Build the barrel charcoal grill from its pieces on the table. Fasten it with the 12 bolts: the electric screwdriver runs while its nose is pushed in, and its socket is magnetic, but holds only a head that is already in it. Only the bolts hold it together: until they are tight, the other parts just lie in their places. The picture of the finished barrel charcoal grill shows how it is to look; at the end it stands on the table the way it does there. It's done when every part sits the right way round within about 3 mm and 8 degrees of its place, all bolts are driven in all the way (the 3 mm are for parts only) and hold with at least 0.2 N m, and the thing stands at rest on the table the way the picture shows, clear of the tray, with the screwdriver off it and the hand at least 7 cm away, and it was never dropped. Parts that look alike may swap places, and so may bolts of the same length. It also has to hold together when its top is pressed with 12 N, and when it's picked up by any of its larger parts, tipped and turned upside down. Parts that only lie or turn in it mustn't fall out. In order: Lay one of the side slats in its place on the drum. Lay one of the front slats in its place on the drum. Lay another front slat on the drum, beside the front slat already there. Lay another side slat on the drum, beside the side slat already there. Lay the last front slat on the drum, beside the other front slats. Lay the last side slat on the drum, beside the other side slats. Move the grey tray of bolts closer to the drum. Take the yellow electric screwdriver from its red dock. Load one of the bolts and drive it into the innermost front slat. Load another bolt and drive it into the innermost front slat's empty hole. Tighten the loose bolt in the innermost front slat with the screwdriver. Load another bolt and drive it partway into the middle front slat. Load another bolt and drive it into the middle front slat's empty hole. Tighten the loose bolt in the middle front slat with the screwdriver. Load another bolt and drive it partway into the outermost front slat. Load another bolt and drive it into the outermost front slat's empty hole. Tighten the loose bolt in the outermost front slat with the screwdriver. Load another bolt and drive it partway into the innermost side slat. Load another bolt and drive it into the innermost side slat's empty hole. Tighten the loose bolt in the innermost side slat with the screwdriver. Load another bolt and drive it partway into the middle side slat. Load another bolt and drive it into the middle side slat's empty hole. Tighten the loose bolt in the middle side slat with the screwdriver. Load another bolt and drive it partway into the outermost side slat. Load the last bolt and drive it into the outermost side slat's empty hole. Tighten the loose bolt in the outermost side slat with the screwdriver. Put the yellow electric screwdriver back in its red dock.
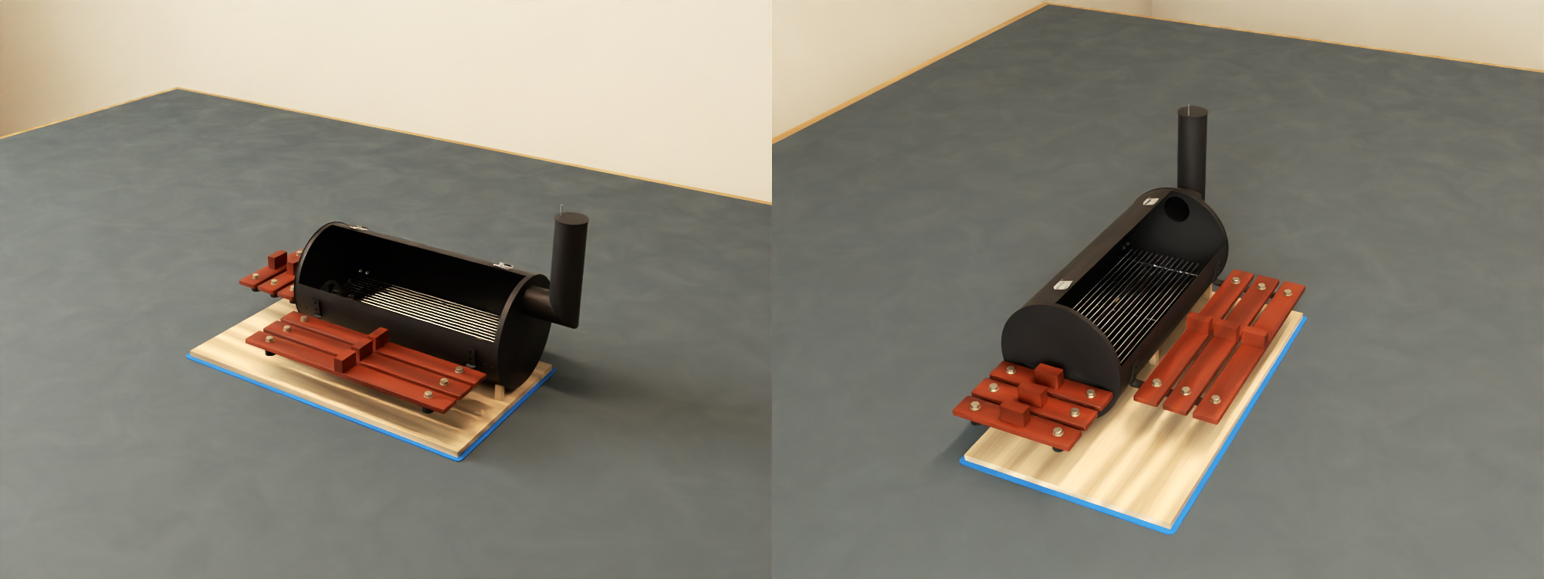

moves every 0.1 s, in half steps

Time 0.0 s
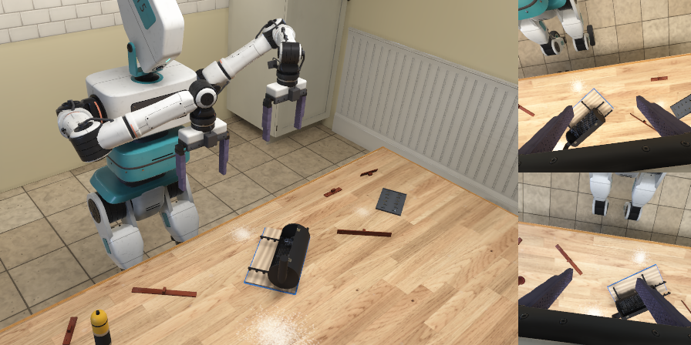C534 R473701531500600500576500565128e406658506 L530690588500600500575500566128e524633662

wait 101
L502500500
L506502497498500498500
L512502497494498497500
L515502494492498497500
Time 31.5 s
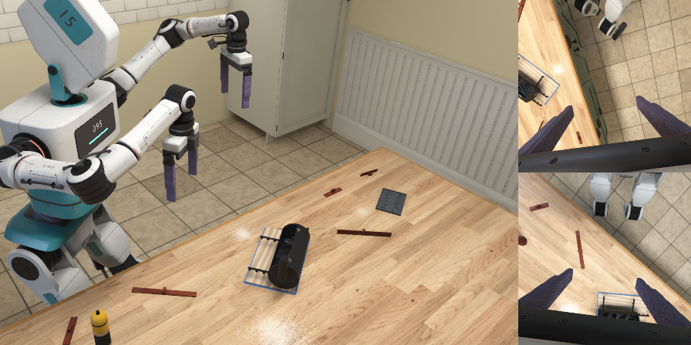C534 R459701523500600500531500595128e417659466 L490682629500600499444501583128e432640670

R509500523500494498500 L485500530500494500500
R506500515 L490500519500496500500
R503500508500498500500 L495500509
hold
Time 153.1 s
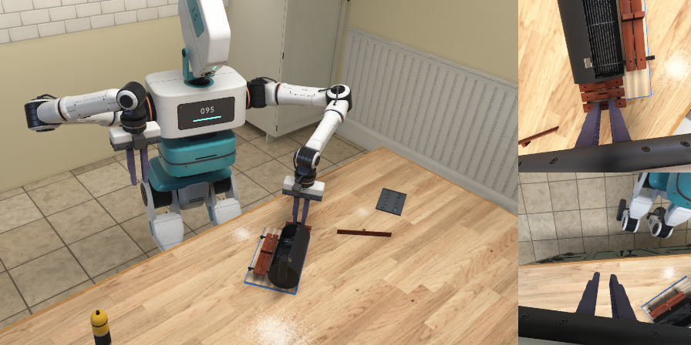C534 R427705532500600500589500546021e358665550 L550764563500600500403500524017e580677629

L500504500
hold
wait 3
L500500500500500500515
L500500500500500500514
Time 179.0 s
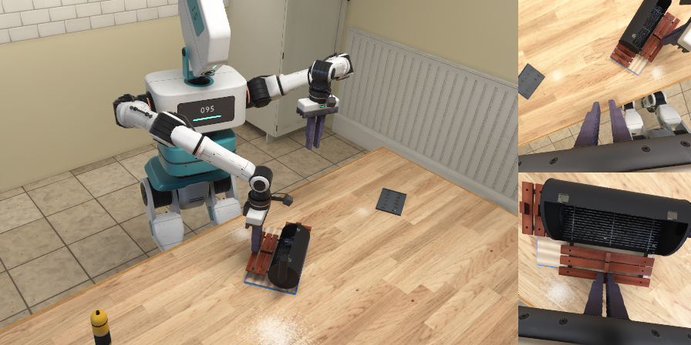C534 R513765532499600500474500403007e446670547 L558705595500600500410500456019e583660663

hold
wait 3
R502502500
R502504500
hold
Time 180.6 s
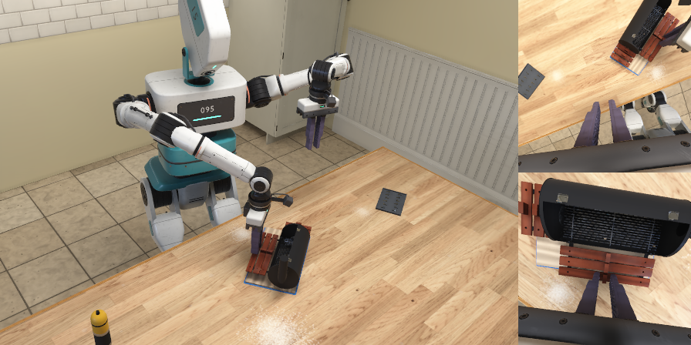C534 R513766532500600500474500403021e446670547 L558705595500600500410500456019e583660663

hold
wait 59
R500494500 L502494500
R498480498 L504478502500502500500
R486462498 L517478508500506500512
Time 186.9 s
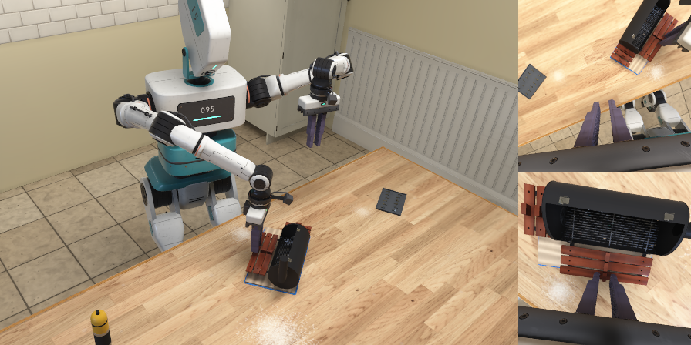C534 R513763532500600500474500403021e445669547 L559703595500600500410500457019e583659662

R460448499 L546504517500514500500
R437442499 L573534523500520500520e511536539
R423442499 L584550526500522500500
R415444498 L585554524500524500522
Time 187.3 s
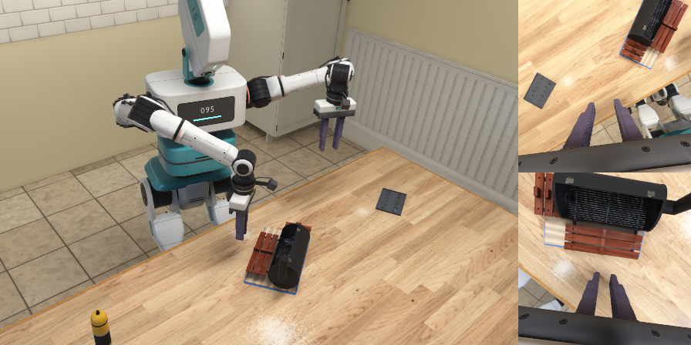C534 R498750532500600499474500403021e432657545 L574710600500600500404500471048e585666670

R413446498 L585556524502524498500
R411448499 L585558522500522498512
R411446501 L585560522500522498500
R414446502 L585560522500524498508
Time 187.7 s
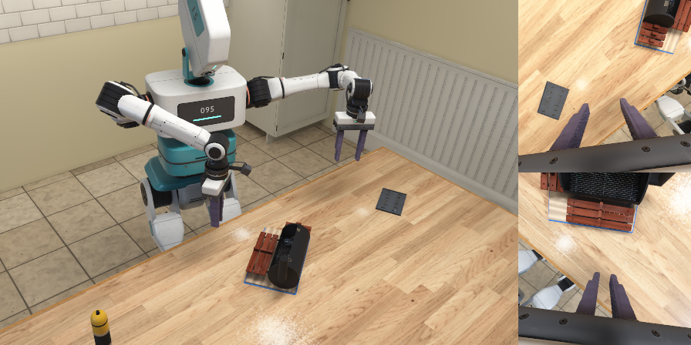C534 R479738532501600500474500403021e412647544 L593723605500600500401500488071e586676677

R416446502500500502500 L585558524500524498500
R415448500 L585558524500522498513
R415448500e411496511 L585560522500522498500e499510510
R413448498 L583560520500524498508
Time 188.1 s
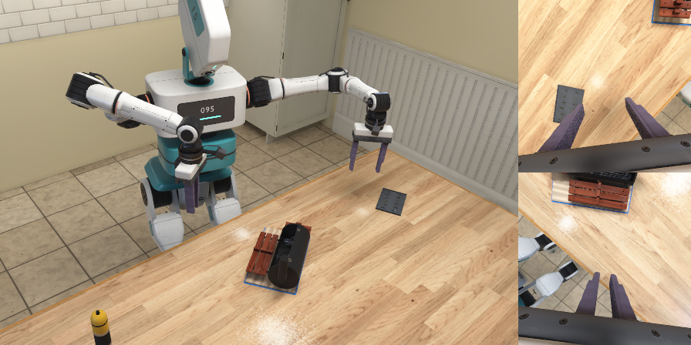C534 R461727532501600499474499403021e392643547 L612737610500600500400500506092e586680680

R415450496 L581556519498524498500
R419450498 L579558519500522498512
R419450498e424516521 L581556519500522498500
R415450496e424530517 L583554516500524498512
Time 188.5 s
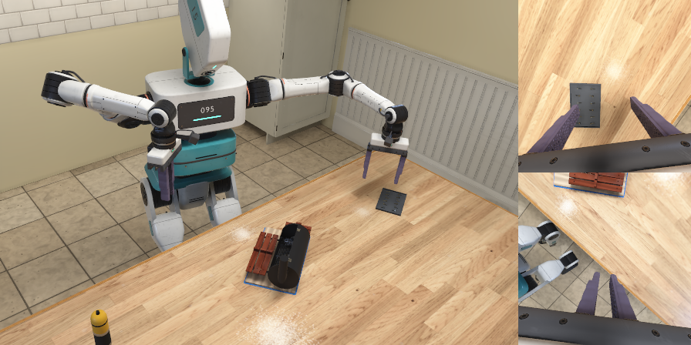C534 R443715531501600499474500403021e373645552 L630749615499600500403499523114e587682678

R415446496 L583556516498524498500
R423450497 L576556515498520498504
R437460497 L562552513500516498500
R455474497 L541546507500512496500
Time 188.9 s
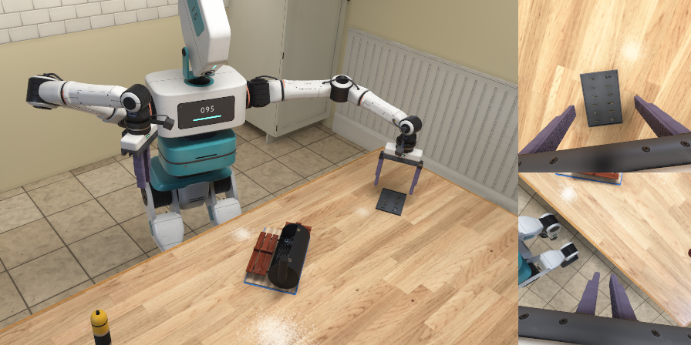C534 R428706531501600500474500403021e359651557 L644761619499600500407499537120e588683668

R477488497 L518538502
L504530498
hold
hold
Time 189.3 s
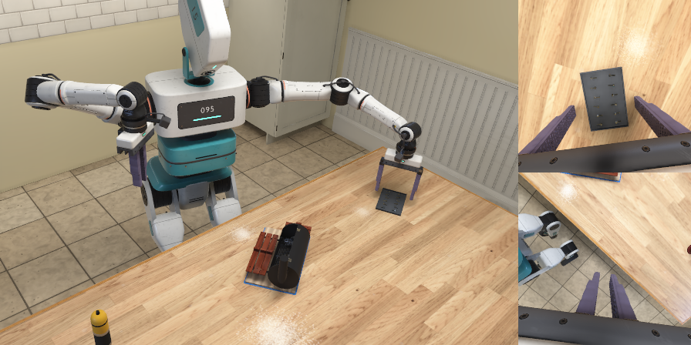C534 R427705531500600500474500403021e358652558 L645766619501600500408501538120e589685667

hold
L500500500
hold
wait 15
L500508500500500500496
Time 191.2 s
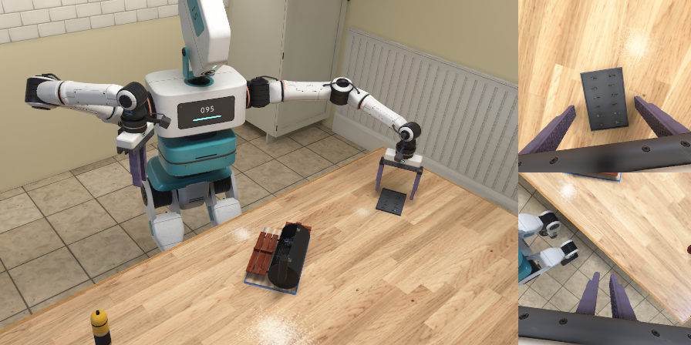C534 R426705531500600500474500403021e358651558 L645766619501600500408501538120e589685667

L498524502
L498534502500502500492
L498536504
L500530504
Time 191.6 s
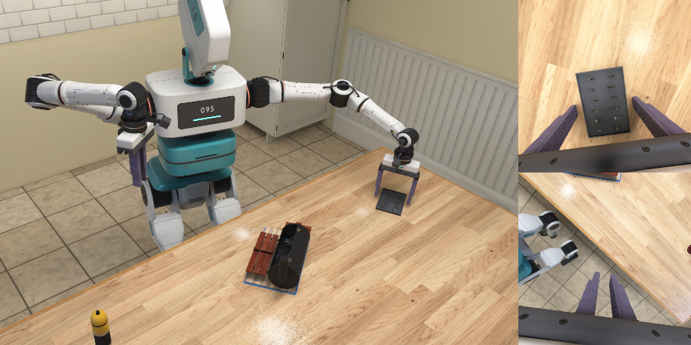C534 R426705531500600500474500403021e358651558 L645774619501600500408501539112e589687666

L500526502
L500518500
L500508500
L500502502
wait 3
L500504500
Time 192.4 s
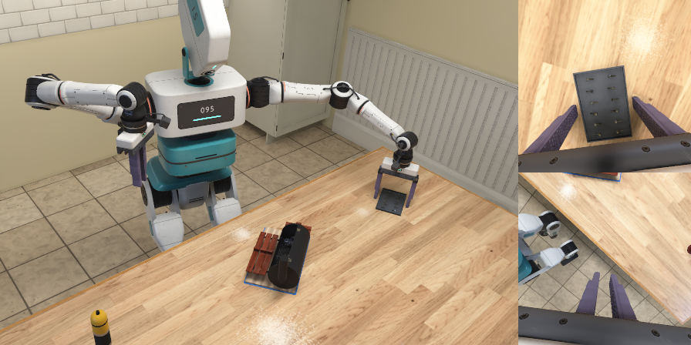C534 R426705531500600500474500403021e358651558 L645776620501600500408501539112e589688665

hold
L498504500500500500500
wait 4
L500504500500500500460
L500504500500500500460
L500504500500500500460
hold
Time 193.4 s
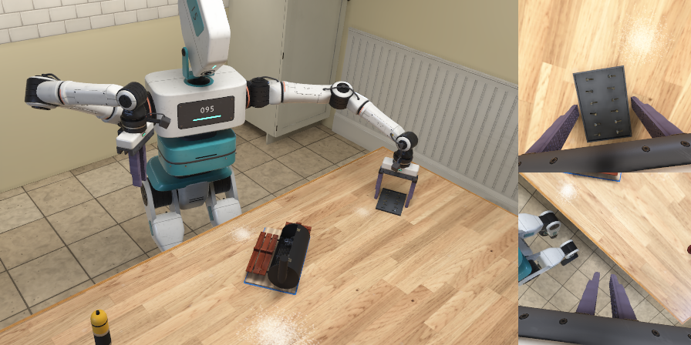C534 R426705531500600500474500403021e358651558 L645777620500600500408500539107e589689665

L500504500500500500460
L498504500500500500490
L498504500500500500490
L498504500500500500490
hold
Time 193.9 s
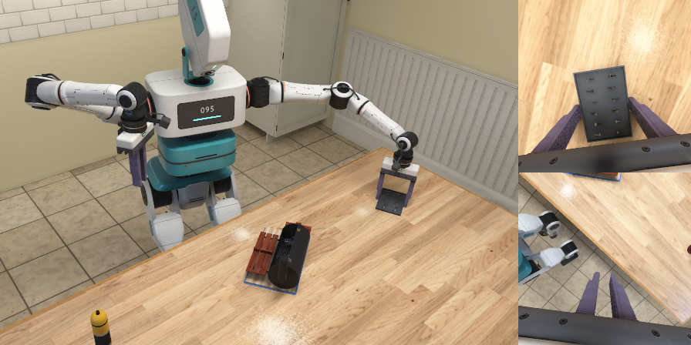C534 R426705531500600500474500403021e358651558 L645777620500600500408500539096e589689665

hold
hold
hold
hold
hold
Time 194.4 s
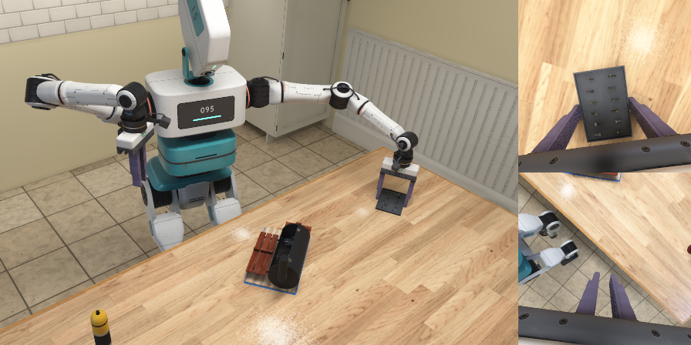C534 R426705531500600500474500403021e358651558 L645777620500600500408500539096e589689665

hold
hold
hold
hold
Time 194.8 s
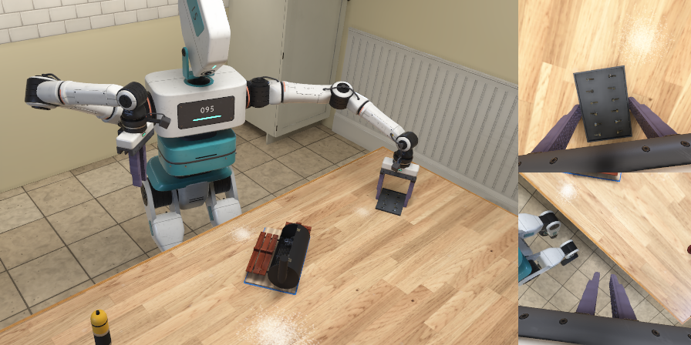C534 R426705531500600500474500403021e358651558 L645777620500600500408500539096e589689665

hold
hold
L500502500
L498490500
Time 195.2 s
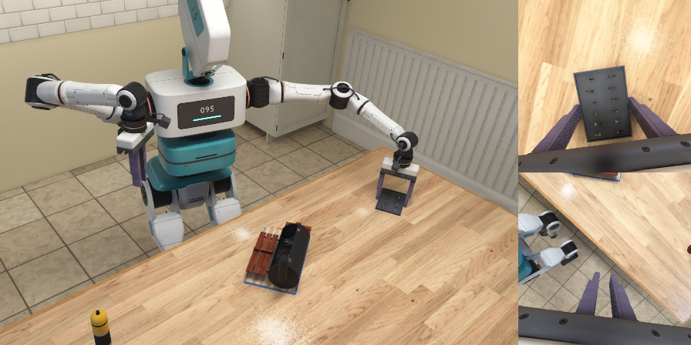C534 R426705531500600500474500403021e358651558 L645777620500600500408501539096e589689665

L496476498
L488458499500502500500
L474448501498504498500
L451452510498506498500
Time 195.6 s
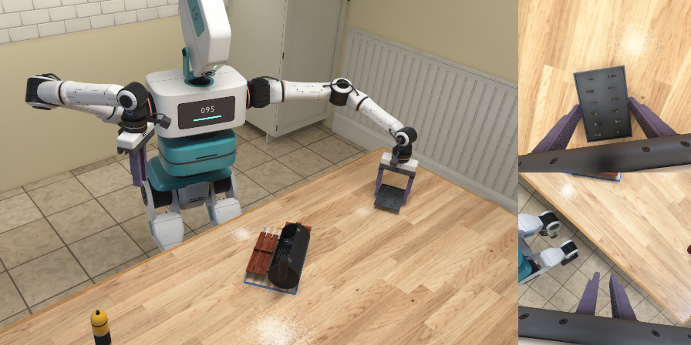C534 R427705531499600500474500403021e358651558 L642770620501600500408501540096e588686671

R498500502 L425464517498510502500
L409474527500512502500
L399480534500512502500
L395486533498512502500
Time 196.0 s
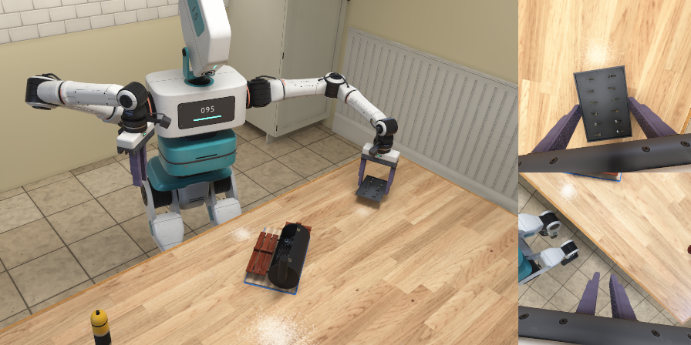C534 R427705531499600500474500403021e358651558 L626766625502600500412501547096e584689690

L395492531498514502500
L396496527500514502500e469530558
Re500498500 L400498524500512504500
L406500521500512504500e471524540
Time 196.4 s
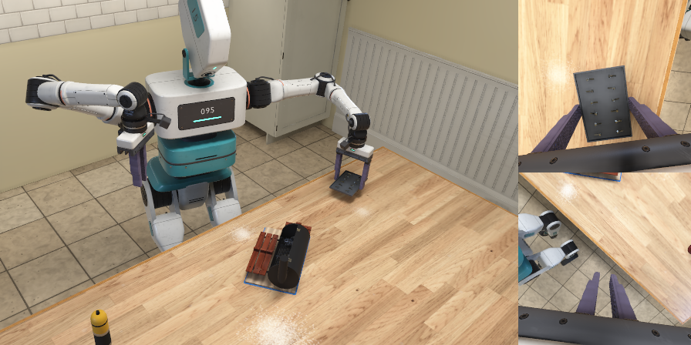C534 R427705531499600500474500403021e358652558 L601765632501600499417501556096e576694704

L416502520500512502500
L433508516500508502500
L449514514500506502500
L467520510500506502500
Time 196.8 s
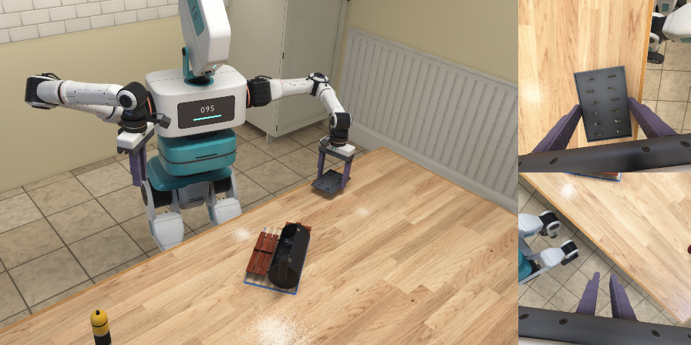C534 R426705531499600500474500403021e358651558 L586768636501600499421501562096e571698710

L481524506
L492522503
L498516502e500504500
L500510500
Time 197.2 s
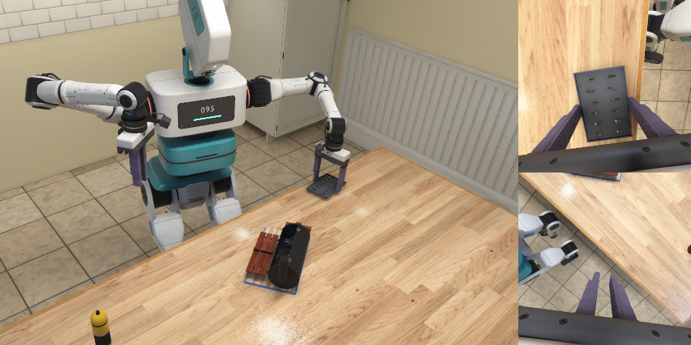C534 R427705531500600500474500403021e358651558 L584774637500600499422500563096e571698711

L498506500
L500502498
L500502500
L500502500
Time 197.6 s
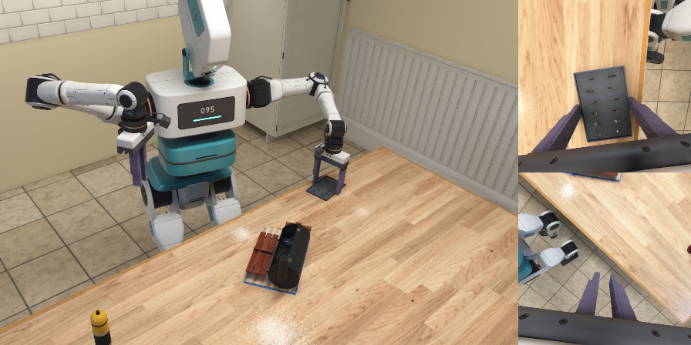C534 R427705531500600500474500403021e358652558 L584776637500600499422500563096e571698711

L498502500
hold
hold
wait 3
L498506500500500500518
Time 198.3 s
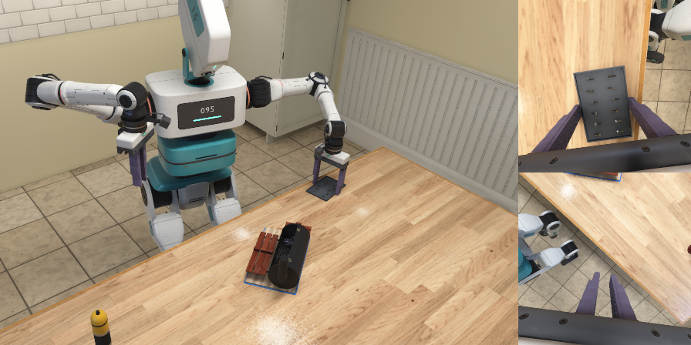C534 R426705531500600500474500403021e358652558 L584777637500600499422501563096e571698710

hold
hold
hold
hold
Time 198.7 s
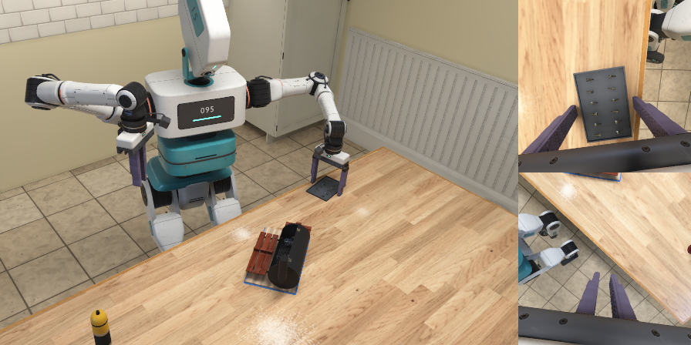C534 R426705531500600500474500403021e358652558 L583777637500600500422500563114e571698710

hold
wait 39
L500500500
L500488500
L500470500
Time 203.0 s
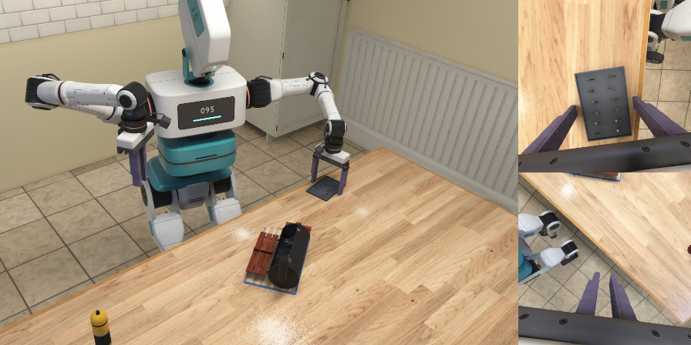C534 R426705531500600500474500403021e358652558 L583775637500600500422500563114e571698710

L500456502
L502456500
L502464500e498508500
L502476500
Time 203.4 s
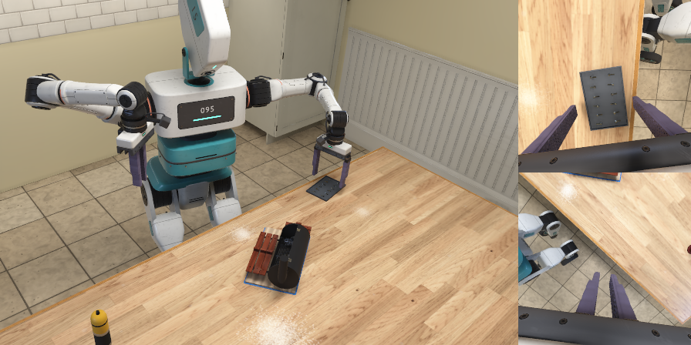C534 R426705531500600500474500403021e358651558 L584766637500600499422501563114e570699711

hold
hold
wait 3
R502500500 L500500502 B500500503
R506500497500498500500 L501500508500498500500 B500500508
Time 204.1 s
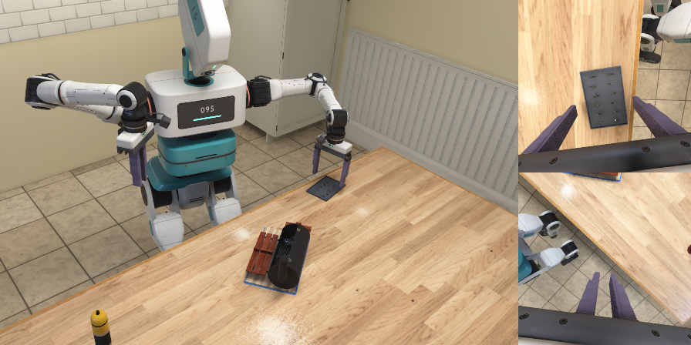C534 R427705531500600500474500403021e358651558 L584765637500600500422500562114e570699712

R514500496500496500500 L502500516 B500500514
R518500498500496500500 L500500520500496500500 B500500521
R522500497500496500500 L499500524500494500500 B500500527
R524500497500494500500 L499502526500494500500 B500500533
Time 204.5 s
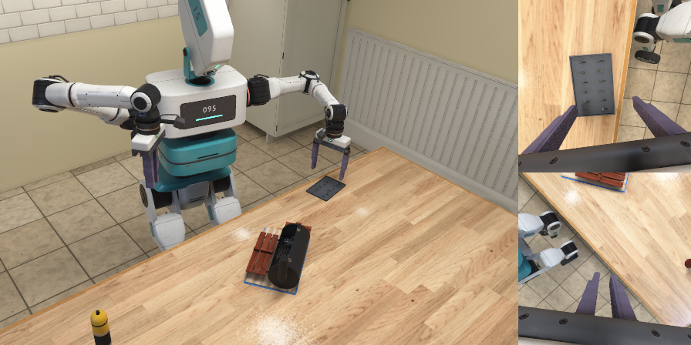C534 R438705529500600500483500401021e367650551 L584765649500600500416500555114e562700722

R522500497500494500500 L499502524500494500500 B500500538
R520500500500494500500 L499500524500494500500 B500500544
R520500500 L499500524500496500500 B500500549
R520500502500496500500 L497500523500496500500 B500500554
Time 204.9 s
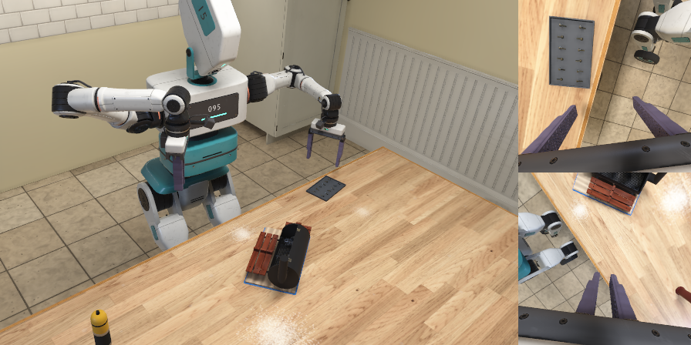C534 R455705528499600500498500400021e385648539 L582765669500600499409501542114e546702739

R520500502500494500500 L494500521500496500500 B500500559
R518500502 L494500519502496500500e481510506 B500500563
R517500504500496498500 L494500519502496500500 B500500567
R515500504500496498500 L494502515500496500500 B500500570
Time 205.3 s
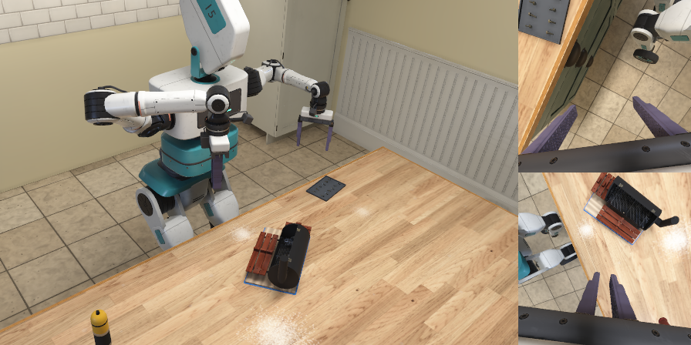C534 R481705532499600500520500402021e411646529 L574765697501600500402501521114e521704757

R513502505500496500500 L494502515500496500500 B500500574
R513500505 L493500513500496500500 B500500577
R511500505500498500500 L493500511 B500500579
R509500505 L493500509500498502500 B500500580
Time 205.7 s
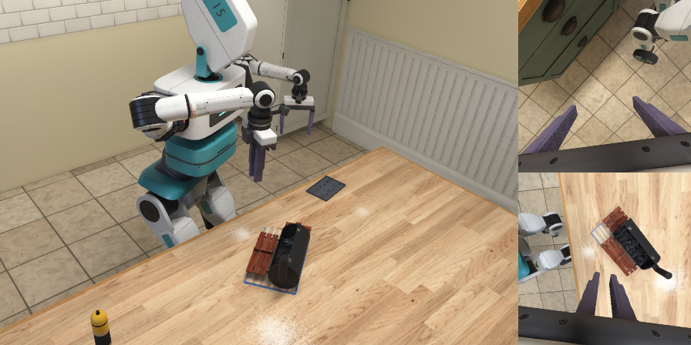C534 R513705545499600500547500412021e442645523 L554765730501600500400501492114e490704770

R506500503500498498500 L495500507 B500500582
R504500503500498498500 L495500507500498500500 B500500583
R502500504 L495500505 B500500584
R502500502 B500500584
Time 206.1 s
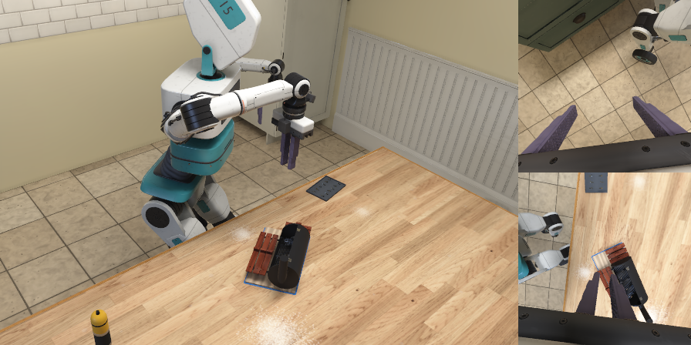C534 R538705565500600500569500428021e475645525 L528765755501600499406500466114e455704775

B500500583
B500500582
R498500498 L502500500 B500500580
R498500496 L504500500 B500500579
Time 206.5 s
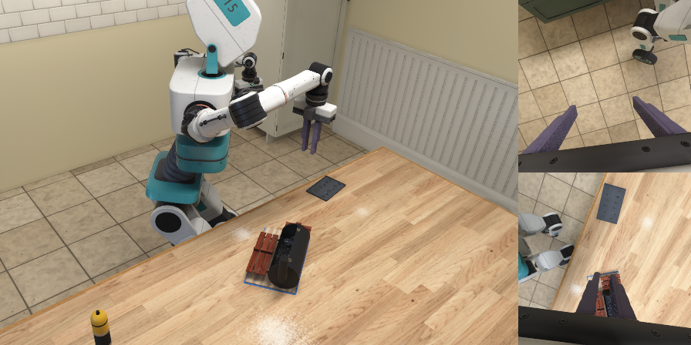C534 R555705590500600500585500447021e505645535 L499765771501600500418500443114e423704772

R497500494 L506500497 B500500577
R497500492500502500500 L508500497500502500500 B500500574
R497500490 L510500497 B500500570
R497500490500502500500 L512500499500502502500 B500500567
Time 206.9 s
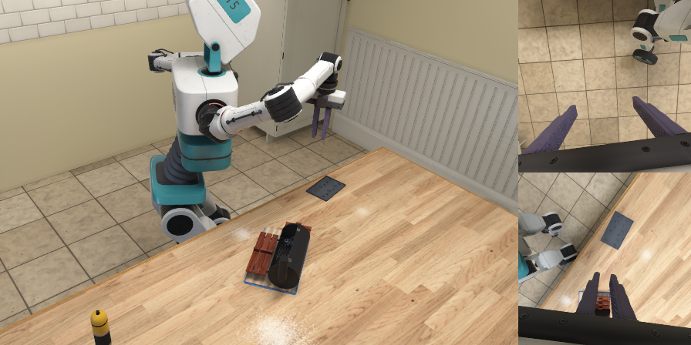C534 R565705611500600500594500465021e528646549 L474765778501600500430500428114e396704764

R495500489500504500500 L514500498500504502500 B500500563
R497500488 L514500498500504500500 B500500559
R498500486500504500500 L516500498 B500500555
R498500484500504500500 L518500500500504500500 B500500550
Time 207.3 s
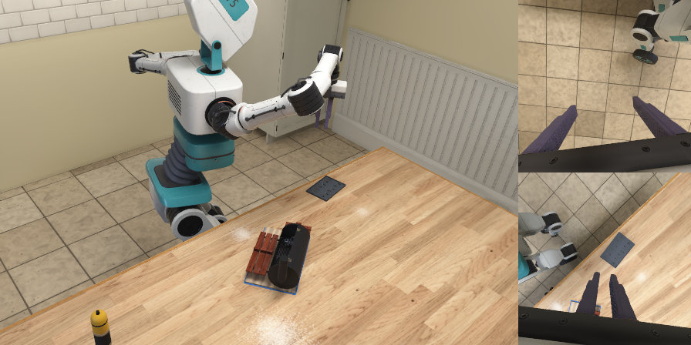C534 R569705632500600499598500483021e544647563 L449765780501600500445500417114e378703755

R498500482500504500500 L520500500500506500500e514502518 B500500544
R498500480500504500500e488504483 L522500499 B500500538
R498500480500504500500 L522498501500504500500 B500500533
R498498480500506500500 L523498503500506500500 B500500527
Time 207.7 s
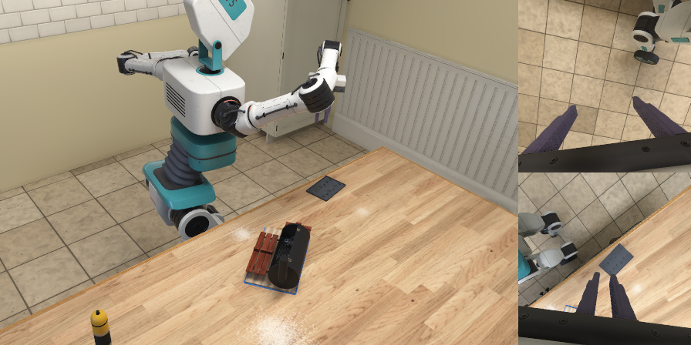C534 R570705642500600499600500491021e552648571 L439765779501600500452500412114e368702750

R499500478500506500500 L525500503500506500500 B500500521
R501500478500506500500 L524500501500506500500 B500500515
R499500478500504500500 L524500501500506500500 B500500509
R499500478500504500500 L525500503500504500500 B499500503
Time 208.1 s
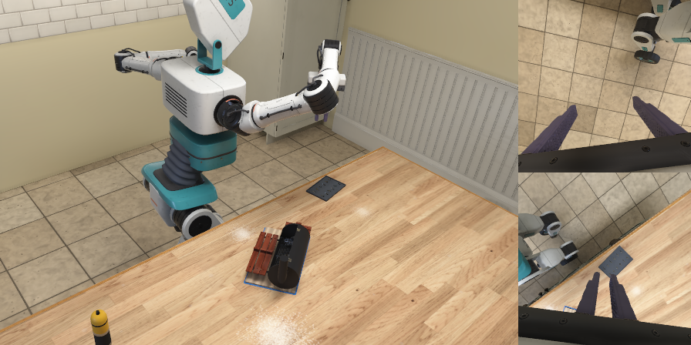C534 R570705644500600500600500493021e555650571 L436765779501600500453500412114e367700751

R499500478500506500500 L523500503500504500500 B492500500
R500500484 L518500502502504500500e512500515 B481500500
R497498490 B469500500
B459500500
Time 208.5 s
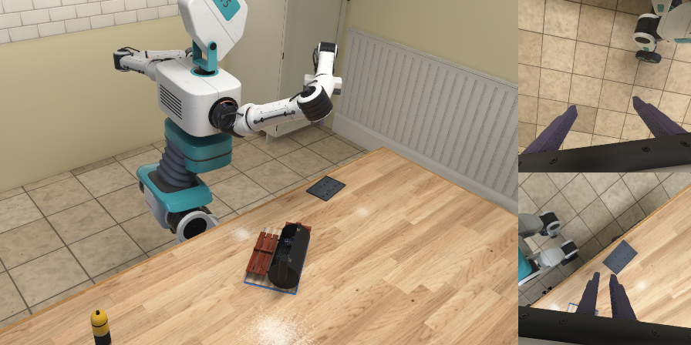C534 R566705637500600500599500490021e548652564 L436765776500600500450500413114e363699750

B450500501
B443500501
B439500501
L500500500 B437500501
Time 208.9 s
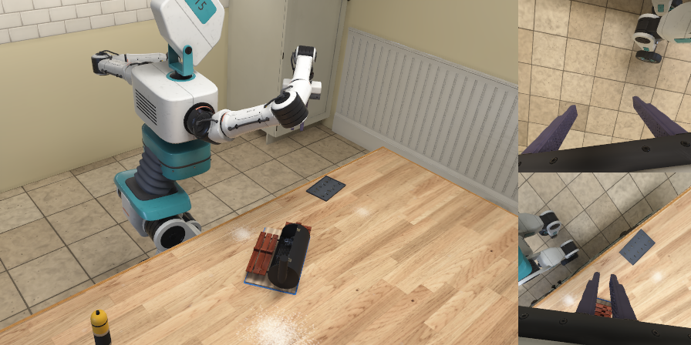C534 R547705624500600500600500490021e528652551 L417765763500600501451501413114e343699735

L502500500 B436500501
R500500498500502500500 L502500500 B438500500
R500500498 B443500500
B450500500
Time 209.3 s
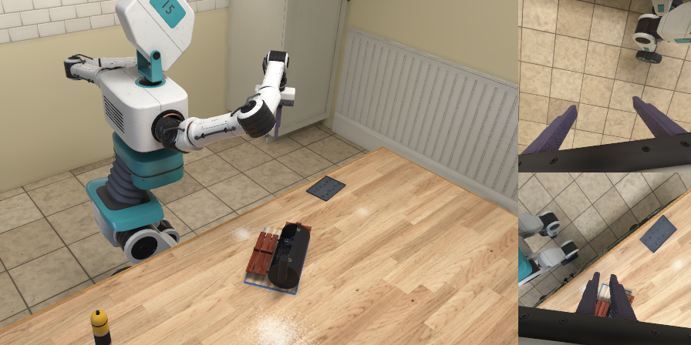C534 R521704606500600500599500489021e506652535 L392765745501600501451501413114e320699720

B459500501
B469500501
B479500500
B490500500
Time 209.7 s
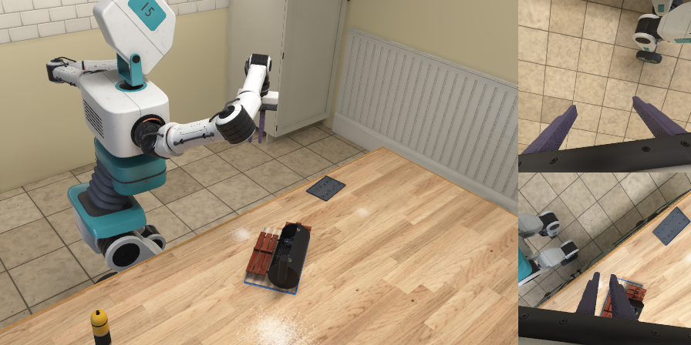C534 R509705598500600500599500490021e494652526 L379765736501600501451501413114e308699711

R502502500 L504500502 B498500496
R501502492500502500500 L512500503498502500500 B501500487
R500500480500504500500 L524500501498506500500 B501500476
R498498468500508500500 L534500500500508500500 B500500467
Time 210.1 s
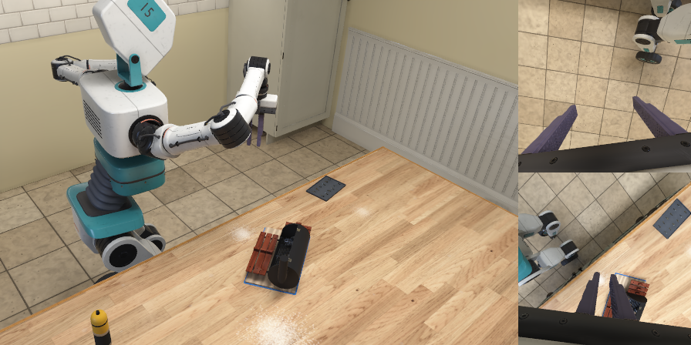C534 R508705591500600500599500484021e490653520 L387765737501600500446500416114e314698716

R496500464500508500500 L538500499500508502500 B499500457
R494500466500508500500 L538500499500508500500 B499500448
R492500467500508500500 L538498495500508500500 B500500441
R492500471498508500500 L534500494502508500500 B500500435
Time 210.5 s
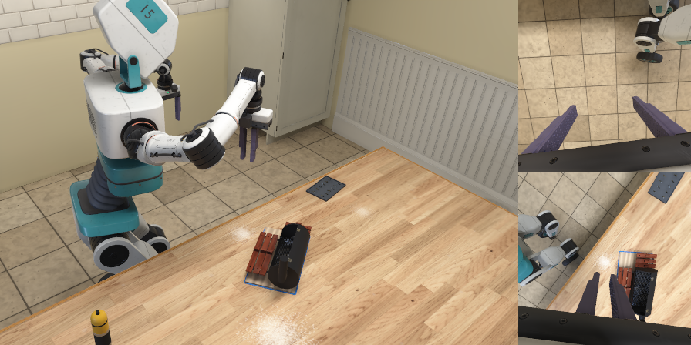C534 R503705566500600500593500463021e473658500 L415765734500600500429500430114e340694732

R493500477498506502500 L530500494502508498500 B500500429
R489500479500506502500 L524500495500506498500 B500500425
R490500483500504500500 L519500494500504500500 B500500423
R495500489 L513500492 B500500422
